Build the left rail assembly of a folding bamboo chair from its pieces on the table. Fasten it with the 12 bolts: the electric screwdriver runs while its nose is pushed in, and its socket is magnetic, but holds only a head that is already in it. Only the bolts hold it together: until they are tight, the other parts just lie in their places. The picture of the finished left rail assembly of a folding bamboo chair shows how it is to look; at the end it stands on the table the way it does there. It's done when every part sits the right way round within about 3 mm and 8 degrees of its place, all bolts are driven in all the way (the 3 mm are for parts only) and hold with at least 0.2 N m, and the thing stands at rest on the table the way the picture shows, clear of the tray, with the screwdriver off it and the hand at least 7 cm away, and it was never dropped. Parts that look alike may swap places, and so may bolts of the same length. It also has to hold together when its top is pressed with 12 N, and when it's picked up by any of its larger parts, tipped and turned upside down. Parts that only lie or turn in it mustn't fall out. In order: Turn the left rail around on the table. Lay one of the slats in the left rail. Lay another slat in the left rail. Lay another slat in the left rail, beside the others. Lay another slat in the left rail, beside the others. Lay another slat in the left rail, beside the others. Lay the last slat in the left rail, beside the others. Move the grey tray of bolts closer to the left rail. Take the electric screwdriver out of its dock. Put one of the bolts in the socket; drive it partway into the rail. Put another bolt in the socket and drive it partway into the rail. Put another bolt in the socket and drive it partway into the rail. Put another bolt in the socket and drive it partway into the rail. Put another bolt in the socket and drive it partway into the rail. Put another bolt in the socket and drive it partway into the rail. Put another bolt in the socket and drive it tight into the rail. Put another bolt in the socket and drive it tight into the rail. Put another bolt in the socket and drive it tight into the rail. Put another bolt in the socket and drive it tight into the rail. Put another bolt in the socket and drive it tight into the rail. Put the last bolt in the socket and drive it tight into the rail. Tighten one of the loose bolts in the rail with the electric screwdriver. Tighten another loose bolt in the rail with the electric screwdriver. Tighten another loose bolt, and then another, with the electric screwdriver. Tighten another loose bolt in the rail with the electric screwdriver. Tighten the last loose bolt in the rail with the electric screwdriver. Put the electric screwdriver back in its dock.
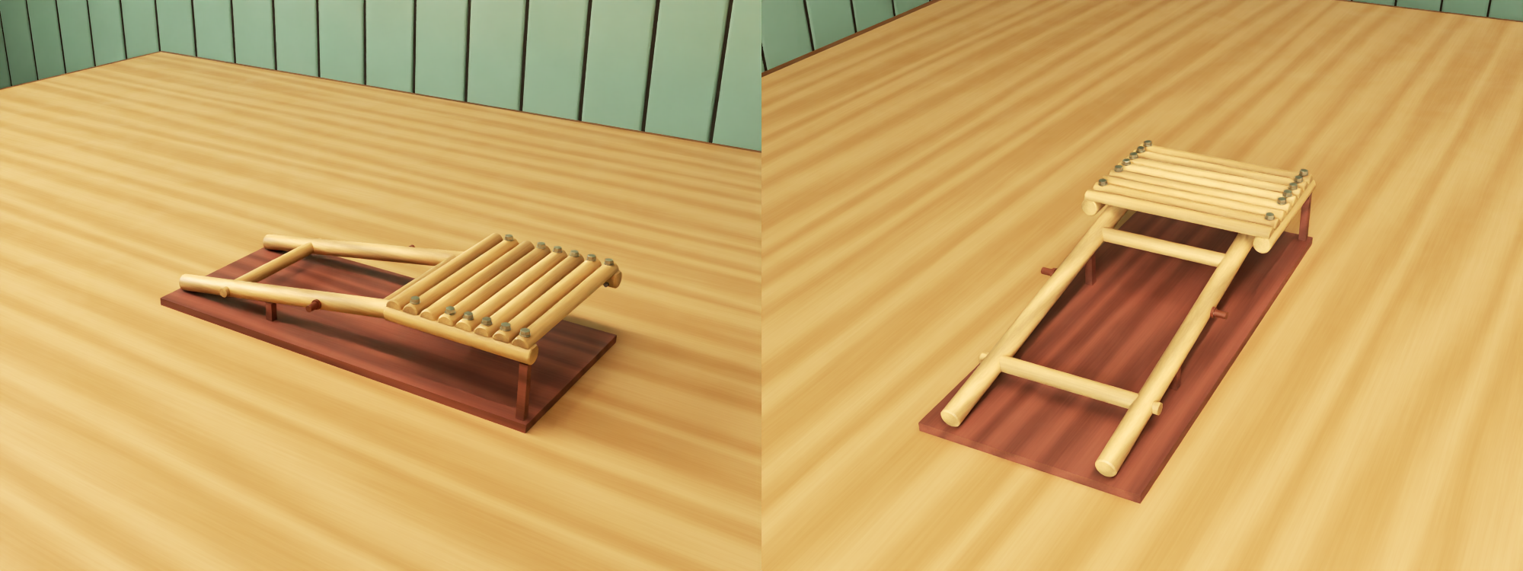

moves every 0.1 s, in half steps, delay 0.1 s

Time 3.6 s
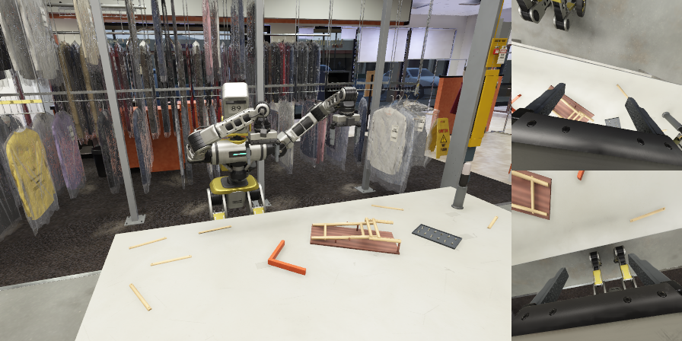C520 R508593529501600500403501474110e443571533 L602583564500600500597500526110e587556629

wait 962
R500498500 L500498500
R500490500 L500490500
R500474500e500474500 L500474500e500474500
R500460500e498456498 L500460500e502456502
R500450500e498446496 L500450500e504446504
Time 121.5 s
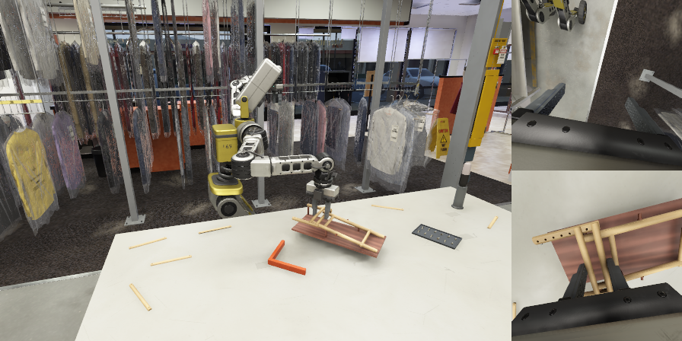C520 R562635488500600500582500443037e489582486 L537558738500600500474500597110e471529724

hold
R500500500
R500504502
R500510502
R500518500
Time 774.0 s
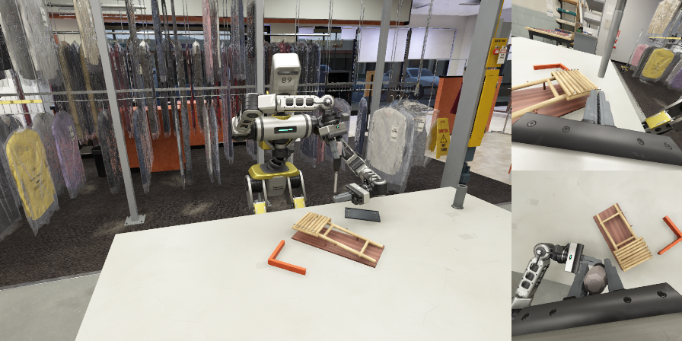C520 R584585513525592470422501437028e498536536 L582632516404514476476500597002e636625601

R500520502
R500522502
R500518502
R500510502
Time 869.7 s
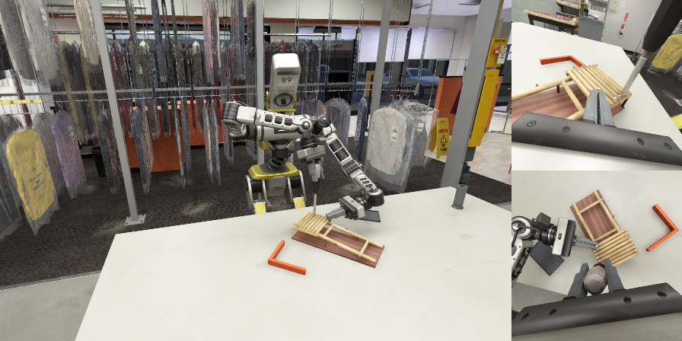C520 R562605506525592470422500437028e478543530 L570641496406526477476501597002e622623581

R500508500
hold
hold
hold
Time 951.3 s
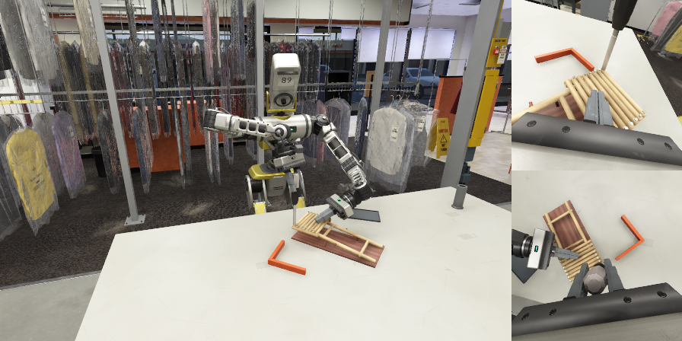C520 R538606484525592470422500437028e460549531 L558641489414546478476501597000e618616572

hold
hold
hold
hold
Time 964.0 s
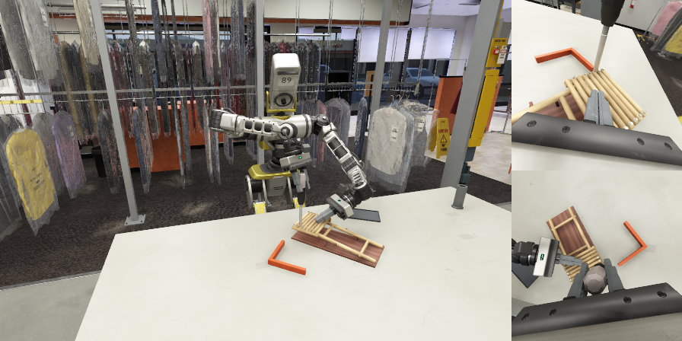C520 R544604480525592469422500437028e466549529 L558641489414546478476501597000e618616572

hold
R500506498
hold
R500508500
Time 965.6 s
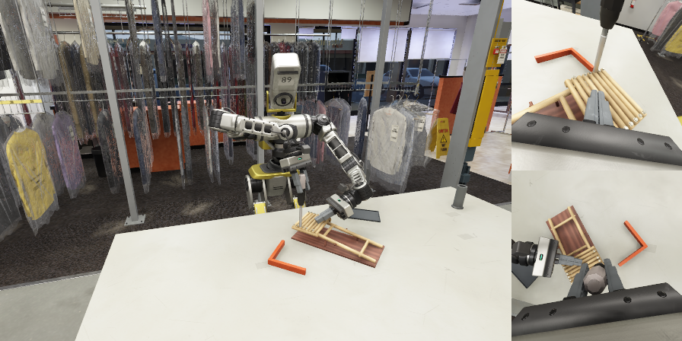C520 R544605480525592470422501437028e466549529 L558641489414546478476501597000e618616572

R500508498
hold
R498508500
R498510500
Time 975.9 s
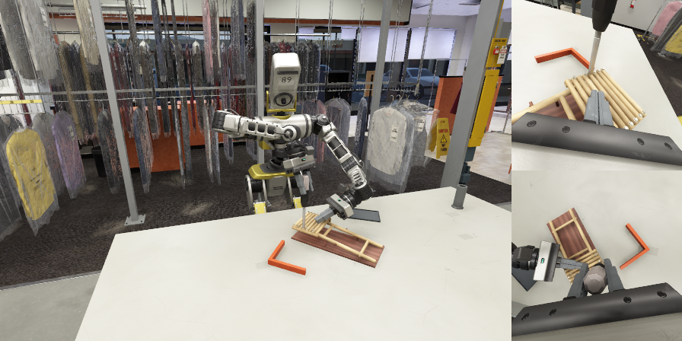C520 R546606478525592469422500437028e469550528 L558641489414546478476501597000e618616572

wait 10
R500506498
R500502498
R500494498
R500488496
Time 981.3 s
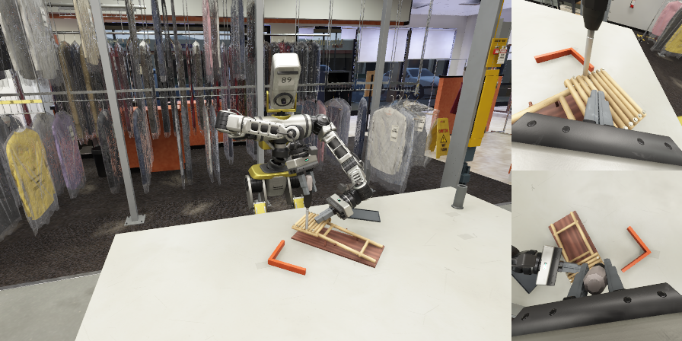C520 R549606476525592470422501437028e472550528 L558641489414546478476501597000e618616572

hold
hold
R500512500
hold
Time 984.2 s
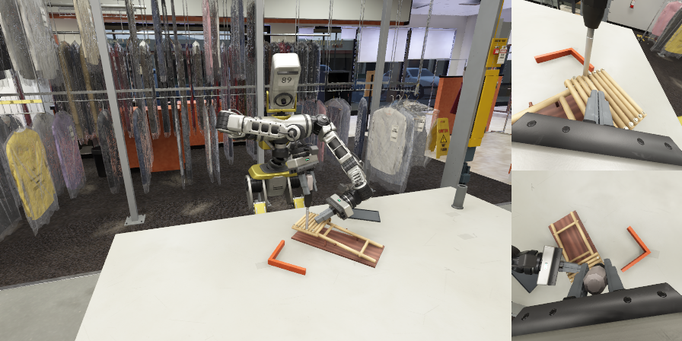C520 R550604476525592470422501437028e473550528 L558641489414546478476501597000e618616572

R522496486
R520500484
R514502490
R506502496
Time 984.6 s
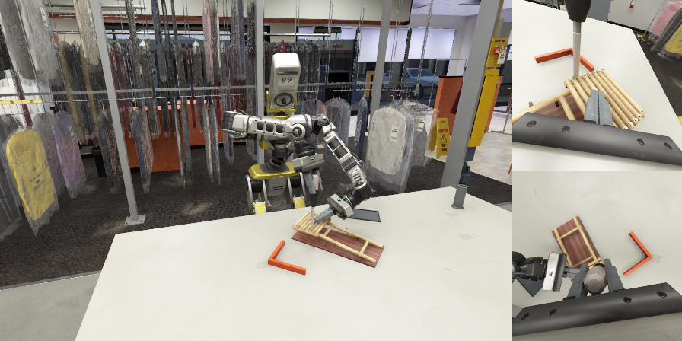C520 R554603473525592470422501437028e479551527 L558641489414546478476501597000e618616572

R502504498
R500506498
R500506500
R500504500
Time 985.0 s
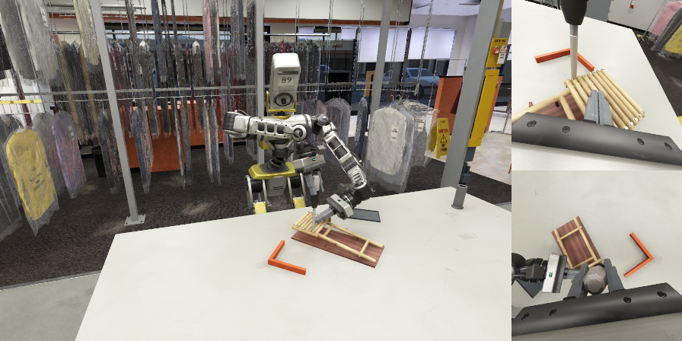C520 R554604472525592470422501437028e479552527 L558641489414546478476501597000e618616572

hold
hold
hold
hold
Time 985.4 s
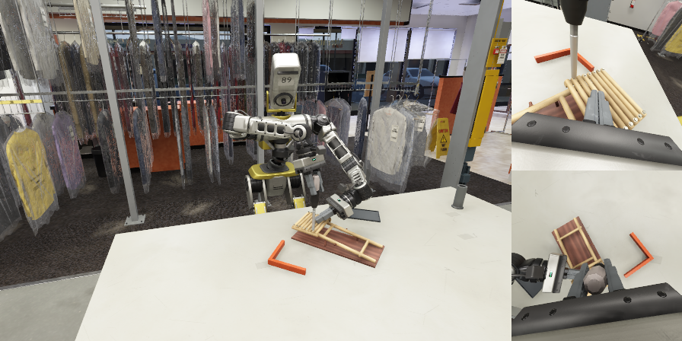C520 R554604472525592470422500437028e479552527 L558641489414546478476501597000e618616572

hold
hold
hold
hold
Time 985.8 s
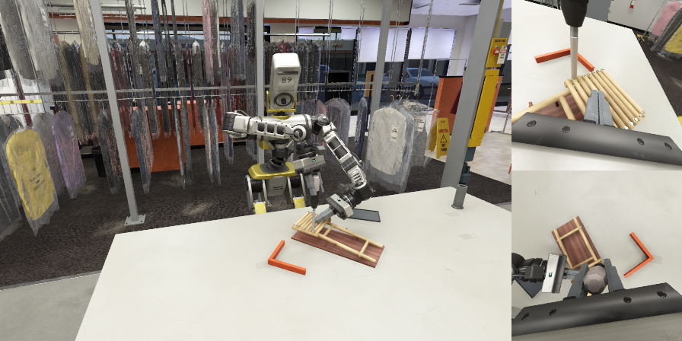C520 R554604472525592470422501437028e479552527 L558641489414546478476501597000e618616572

hold
R500502498
R500504498
R500506498
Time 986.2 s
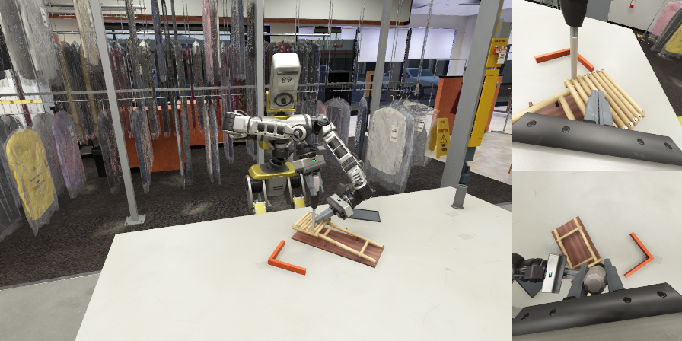C520 R554604472525592470422501437028e479552527 L558641489414546478476501597000e618616572

R500508500
hold
R500508498
hold
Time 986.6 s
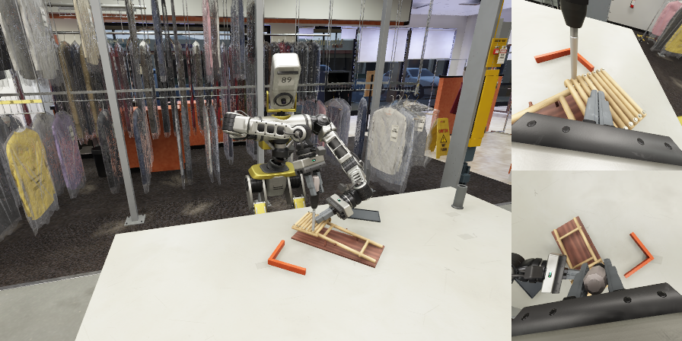C520 R554605473525592469422500437028e479552527 L558641489414546478476501597000e618616572

hold
hold
hold
hold
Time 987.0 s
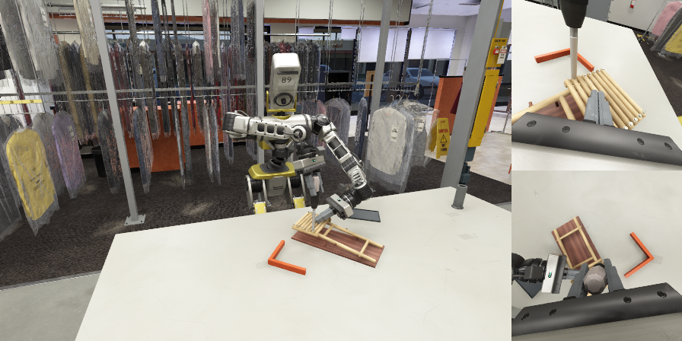C520 R554605472525592470422501437028e479552527 L558641489414546478476501597000e618616572

R500508500
hold
hold
R500508498
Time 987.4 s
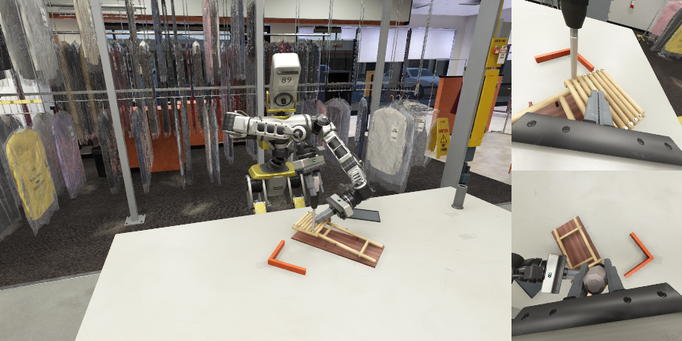C520 R554605473525592469422500437028e479552527 L558641489414546478476501597000e618616572

hold
hold
hold
R500510500
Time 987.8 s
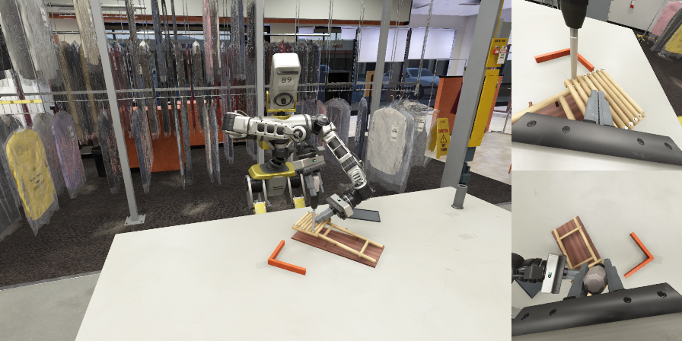C520 R554605472525592470422501437028e479552527 L558641489414546478476501597000e618616572

hold
hold
hold
hold
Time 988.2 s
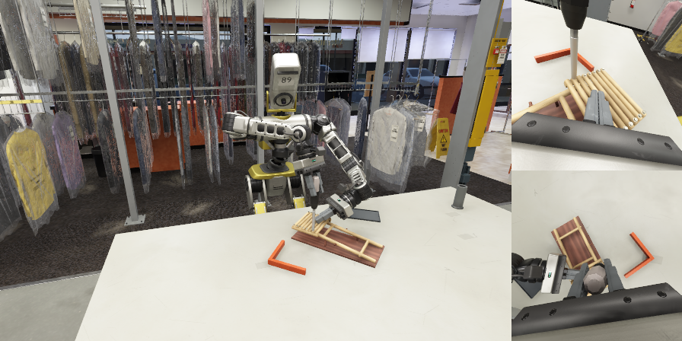C520 R554605473525592469422500437028e479552527 L558641489414546478476501597000e618616572

R500510500
hold
hold
hold
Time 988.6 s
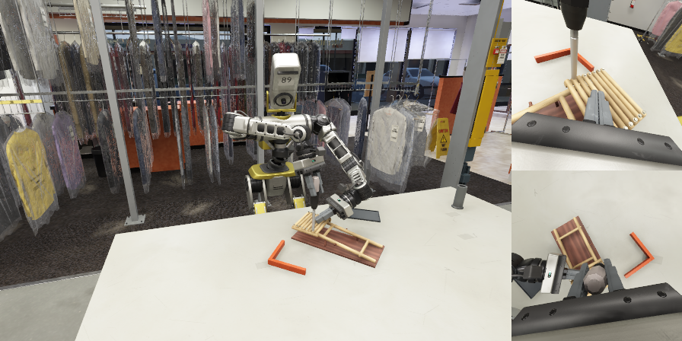C520 R554605473525592469422500437028e479552527 L558641489414546478476501597000e618616572

R500510498
hold
hold
hold
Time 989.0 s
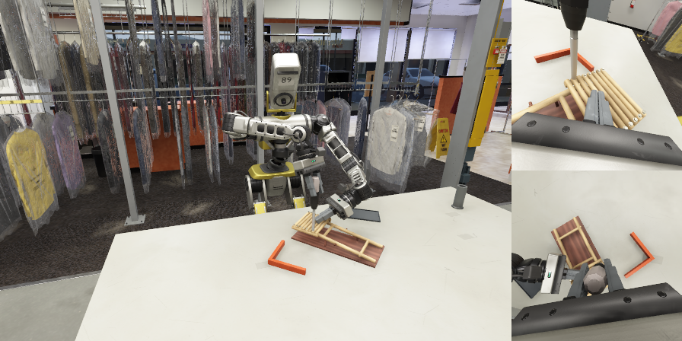C520 R554605473525592469422500437028e479552527 L558641489414546478476501597000e618616572

hold
R500510498
hold
hold
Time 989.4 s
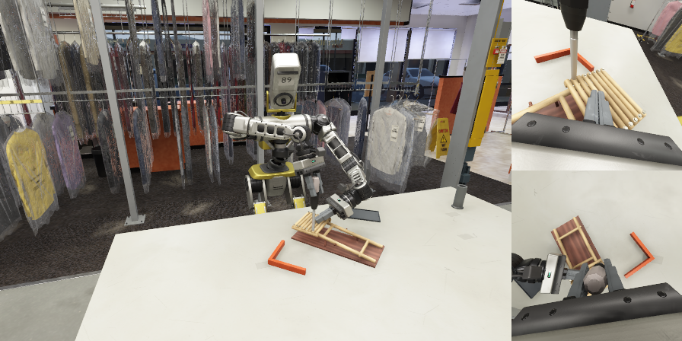C520 R554605473525592469422501437028e479552527 L558641489414546478476501597000e618616572

hold
hold
R500510498
hold
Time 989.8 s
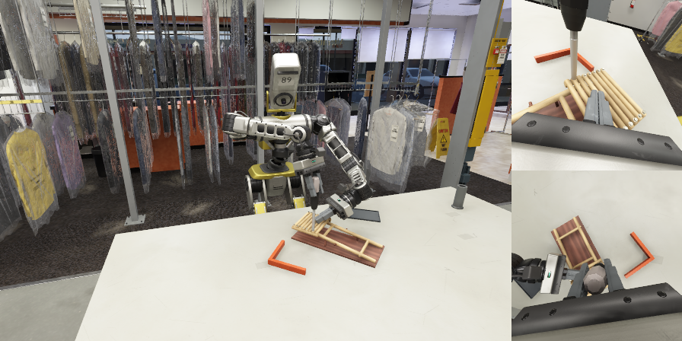C520 R554606473525592470422501437028e479552527 L558641489414546478476501597000e618616572

hold
hold
hold
hold
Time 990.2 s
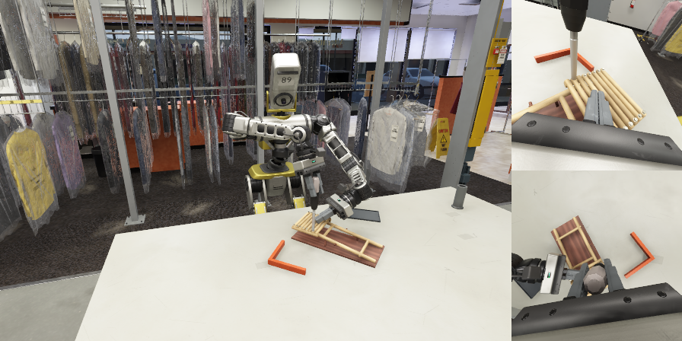C520 R554606472525592470422501437028e479553527 L558641489414546478476501597000e618616572

R502510498
hold
hold
hold
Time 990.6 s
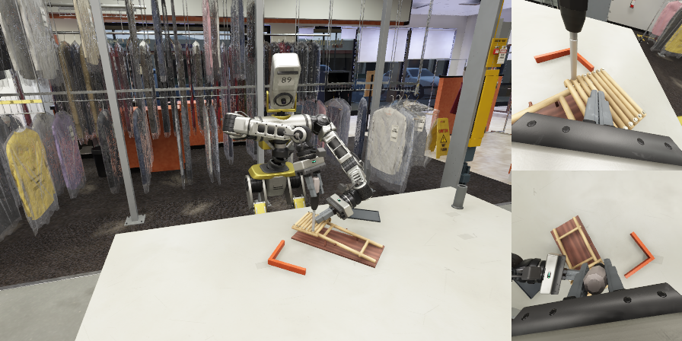C520 R554606472525592470422500437028e479553527 L558641489414546478476501597000e618616572

hold
hold
R498510498
hold
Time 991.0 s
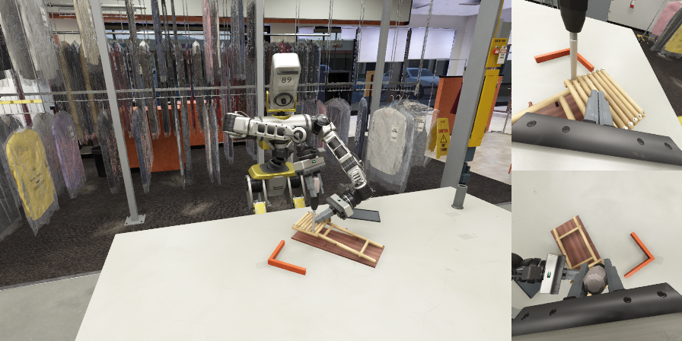C520 R554606472525592470422500437028e479553527 L558641489414546478476501597000e618616572

hold
hold
hold
hold
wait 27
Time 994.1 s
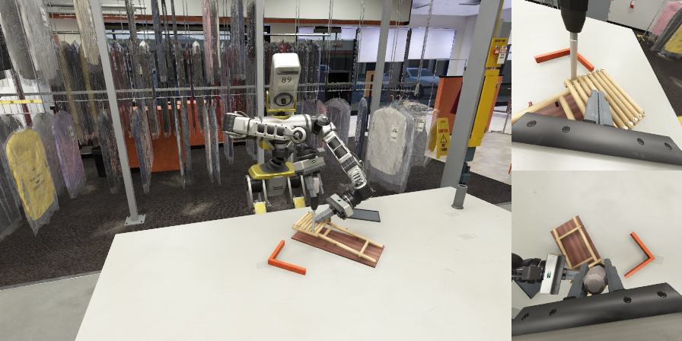C520 R554606472525592470422501437028e479553527 L558641489414546478476501597000e618616572

hold
hold
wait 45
R500506498
R500504498
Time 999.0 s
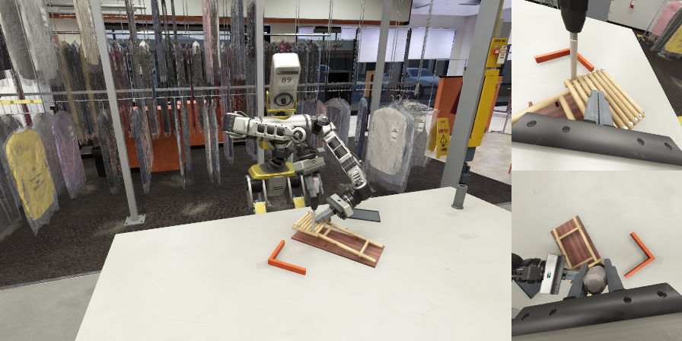C520 R554606472525592470422501437028e479553527 L558641489414546478476501597000e618616572

R500500498
R500494498e504490504
R500482498
R500466498 L502510502
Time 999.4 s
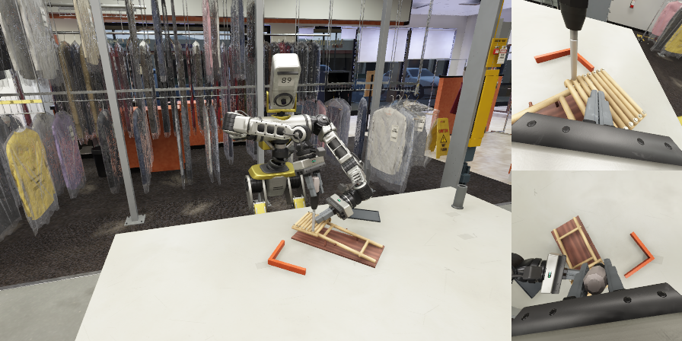C520 R554605472525592470422501437028e479552527 L558641489414546478476501597000e618616572

R500446498 L508500506
R500440498 L514486506502500494500
R490438500500502500500 L528466508502500492500
R476438502500506500500 L544454512504502490500
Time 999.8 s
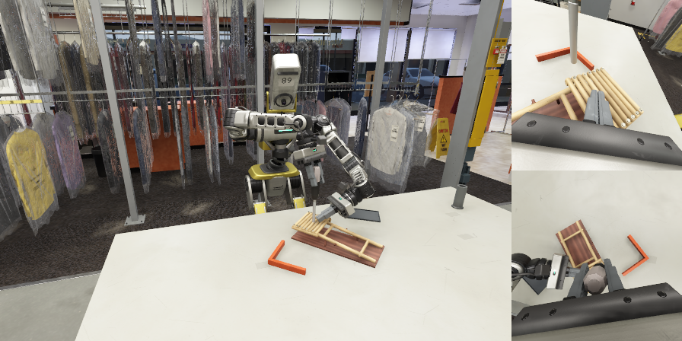C520 R554594472525592470422501437028e480548528 L560639490415549479476500597000e620616572

R454452500500514500500e470470512 L562456522504500484500
R436466496500520500500 L574462530504500480500
R418482494500524500500 L578466544506500478500
R406496494500526500500 L576470556506500478500e556478536
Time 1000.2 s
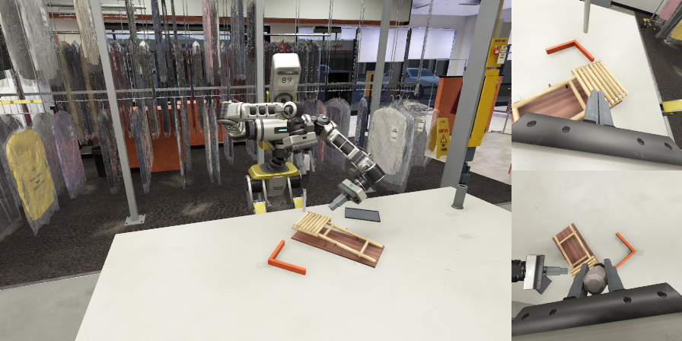C520 R543584471521592467415501447028e474543531 L575630495422560480476500597000e630609575

R400502496500528500500 L574474566506502476500
R398500498500530500500e430494524 L572478572506502476500
R398498500500530500500 L570482574506500476500
R398496502500530500500 L570484576506500476500
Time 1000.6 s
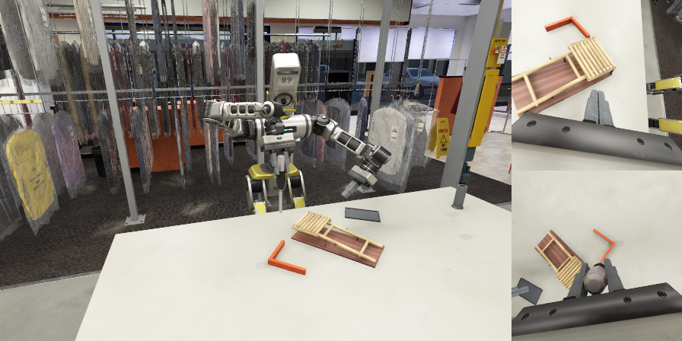C520 R520585470514592463406501467028e458542535 L591624510435574483475501597000e643604585

R398496502500530500500 L570482576508502476500
R398498498500530500500e448502528 L572482576508502476500
R398500496502530500500 L572482574506502476500
R400498496500530500500 L572484574506500476500
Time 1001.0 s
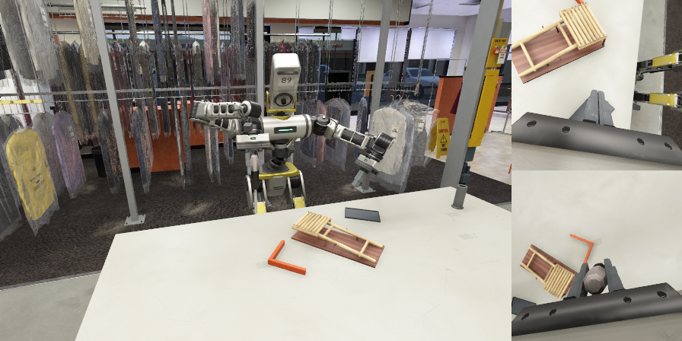C520 R495584470504592461400501492028e442543542 L609619529452587487476501597000e655595602

R400500496500530502500 L566484566506500478500
R400500496500530502500e464508524 L556484556506502480500
R400500496500530500500 L540488540504502486500
R398498498500530500500 L526494526504500492500
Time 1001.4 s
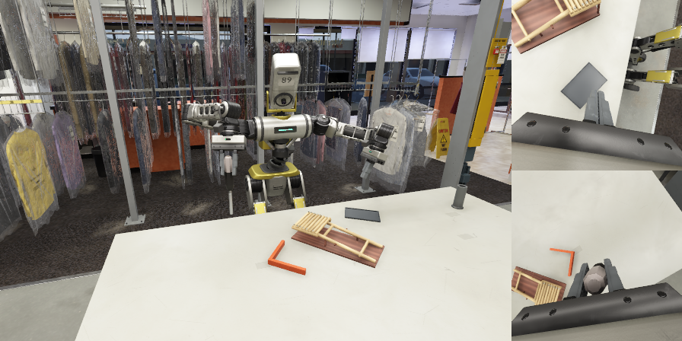C520 R475584468496592461401501513028e435545546 L620616541465593491476501597000e659590611

R398498498500528500500e472510524 L514498514502500496500
R402496498500528500500
R412496500500526500500
R426498502500522500500
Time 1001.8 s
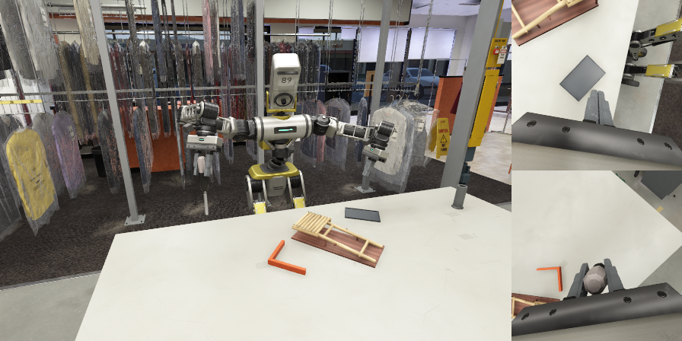C520 R453584468488592463406501534028e428548551 L623616544467594491476500597000e660588614

R448498500500516502500
R468496498500512502500
R486498498
hold
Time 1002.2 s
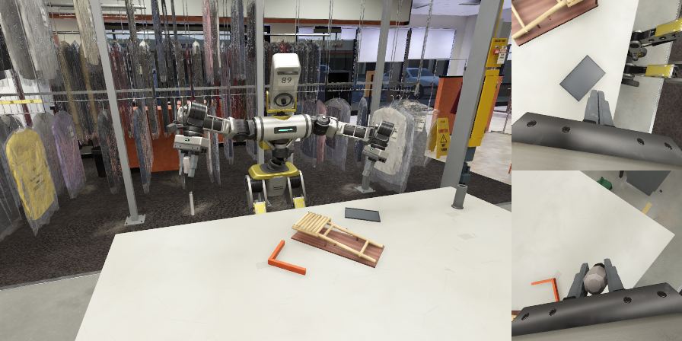C520 R442584467483592465411501545028e426549553 L623616544467594491476500597000e660588614

hold
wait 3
R504498500 L502500502 B500500503
R510498496500498500500 L504500506500498500500 B500500510
R522498490500496500500 L510500512500496500500 B500500517
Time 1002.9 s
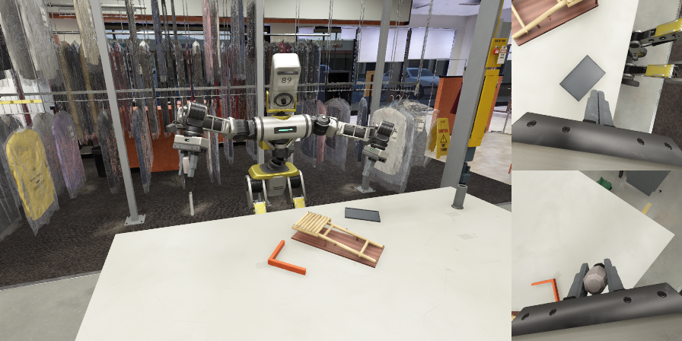C520 R443584467483592465410501544028e427549552 L623616544467594491476500597000e660588614

R530498486500496500500 L516500516500494500500 B500500523
R530498484500494500500 L516500518500494500500 B500500529
R530496486500494500500e520488488 L514500520500496500500 B500500535
R532498488500494500500 L514500520500496500500 B500500542
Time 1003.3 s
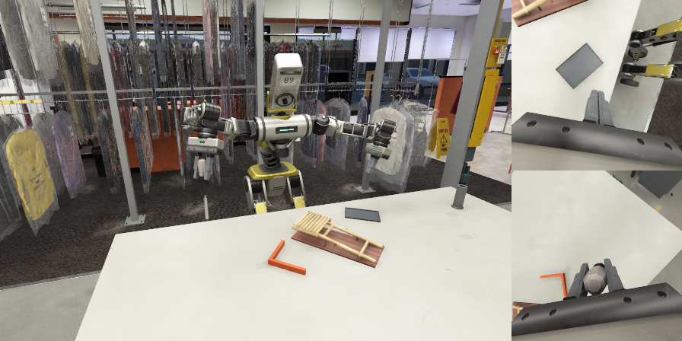C520 R463584457488592463406501533028e439547539 L632616556469594487464500593000e661585634

R534498488498494500500 L514502520500494500500 B500500548
R534498490 L512500520500494500500 B500500553
R530498492500496500500 L508500520500496500500 B500500557
R528498494500494500500 L508500518500496500500 B500500562
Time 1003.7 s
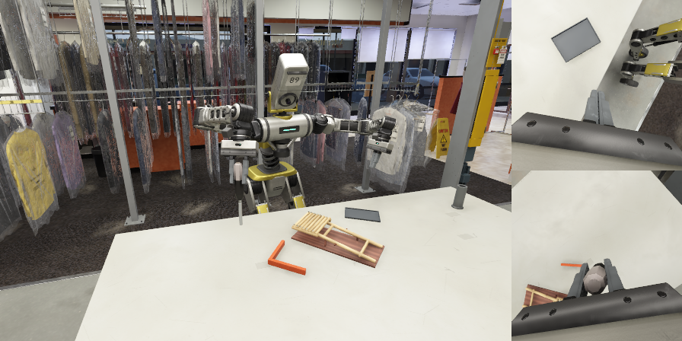C520 R492584448494592461401501517028e453547527 L642616574471594482449500586000e659582654

R526498496500494500500 L508500518500494500500 B500500566
R526496498 L506500516 B500500570
R524496500500496500500 L504500516500496502500 B500500574
R522498502 L502500516 B500500577
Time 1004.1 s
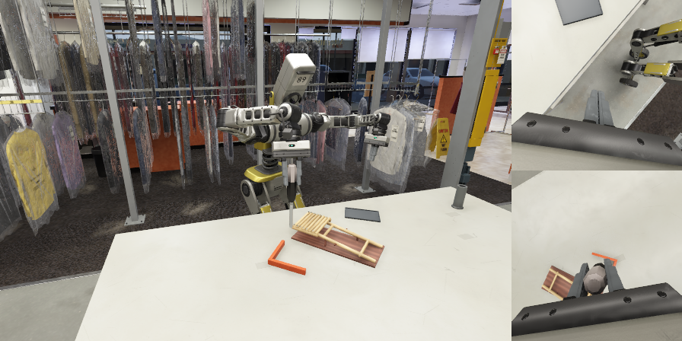C520 R534584444503592461400501493028e479546512 L651616601476594476430501571000e648579684

R516498502498498500500 L500500512500498500500 B500500579
R514498504 L500500510 B500500580
R510498504500498500500 L500500508500498500500 B500500581
R508498502 L500500506 B500500582
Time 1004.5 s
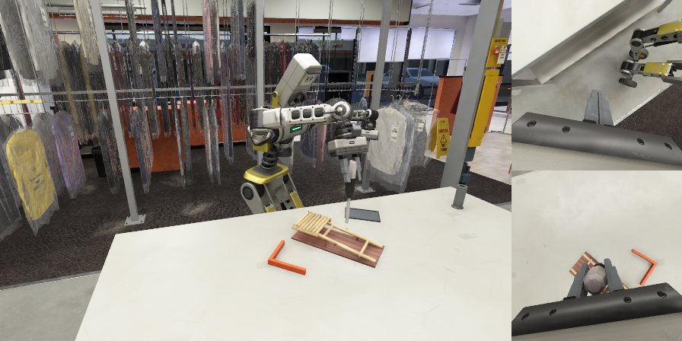C520 R588584453515592463407501464028e519546502 L652616638484594470412500548000e622576719

R506498502 L498500504 B500500582
B500500582
B500500581
R496498500 L500500500 B500500579
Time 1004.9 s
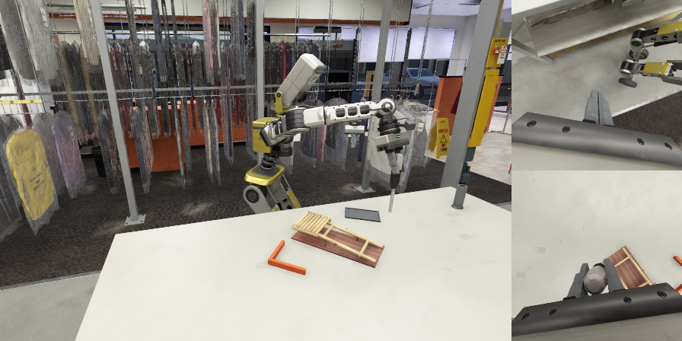C520 R630584473523592469419500441028e551546503 L644616669492594466403500523000e594575739

R492498498 L502500496 B500500577
R490498494 L504500494 B500500575
R490498492500502498500 L504500494500502500500 B500500572
R488498490 L504500492 B500500568
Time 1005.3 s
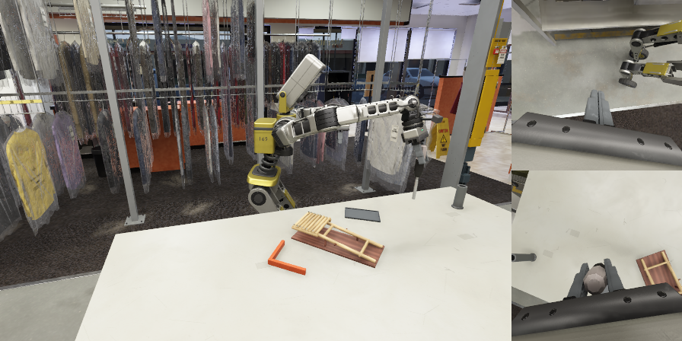C520 R658584497529592474433501426028e571546508 L633616691499594466400500502000e573576748

R486496486500502500500 L506500490502504500500 B500500563
R486498482500504500500 L510500488 B500500559
R486500482500504500500 L512500488500504500500 B500500555
R484498480500504500500e486496490 L510500488500504500500 B500500549
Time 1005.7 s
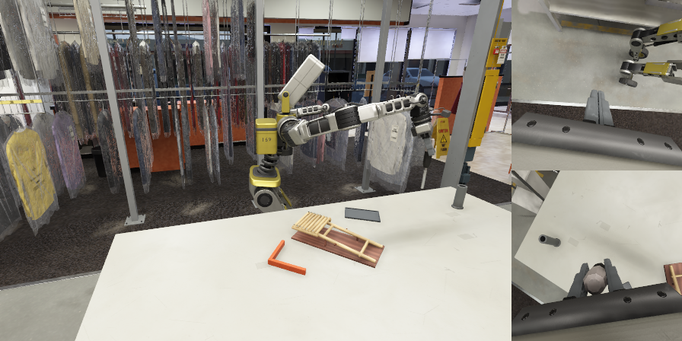C520 R679584521534592480447501415028e591546516 L620616708505594467401500485000e551579754

R484498476500504500500 L512500486500504500500 B500500543
R482498474500504500500 L514500484500504500500 B500500538
R482500474500506500500 L516500486500506500500 B500500532
R484498472500506500500 L516500486500506500500 B500500525
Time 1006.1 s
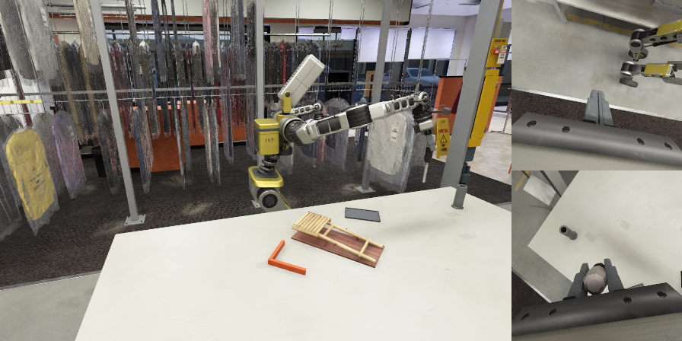C520 R689584537536592484457501410028e602546522 L610616716509594467403500474000e538583755

R482498470500506500500 L516500484500506500500 B500500518
R482498468500506500500 L518500484500506500500 B500500512
R482498468500506500500 L520500484500506500500
R482498470500504500500 L518500484500506500500 B506500501
